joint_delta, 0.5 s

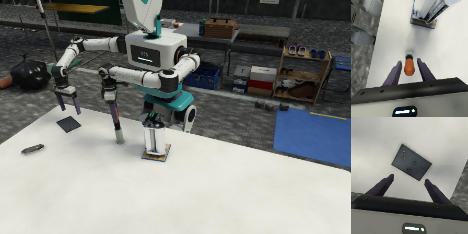R joints 84 70 -95 100 -94 80 20, 437 -392 76, 0 0 -100, 19 -98 0, 110. L joints 93 14 -88 93 93 -92 -151, 433 8 172, 0 0 -100, 76 65 0, 54. Torso joints 337. Base. Camera 1114 838 887, -68 -45 -58, -54 84 -2

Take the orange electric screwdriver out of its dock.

R504501502502502506500500 L479497464500477541502500 T496 B500500500
